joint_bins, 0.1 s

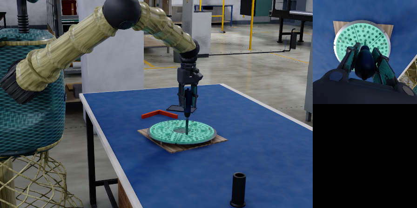R joints 131 32 48 106 -60 -66 -44, 718 -123 176, 1 2 -100, -99 -15 -1, 34. Torso joints 513. Base. Camera 370 -1765 646, 12 95 -27, 99 -13 0

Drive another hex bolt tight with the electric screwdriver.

128 128 128 128 128 128 128 55 128 128 128 128
